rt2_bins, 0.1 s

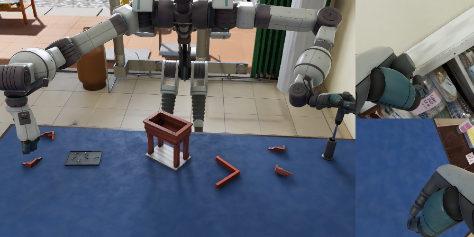R 906 -484 1032, -28 -36 -89, 76 48 -43, 0, tips 21 46 153, 25 71 155, 8 55 93. L 633 704 1044, 94 33 0, 33 -94 0, 0, tips 47 -76 129, 29 -50 82, 7 -49 82. Base. Camera 1868 103 1803, -83 -6 -55, -7 100 0

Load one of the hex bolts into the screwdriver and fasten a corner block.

0 128 128 128 128 128 128 254 128 128 128 128 128 128 128 128 128 128 128 135 128 128 128 255 128 128 128 128 128 128 128 128 128 128 128 128
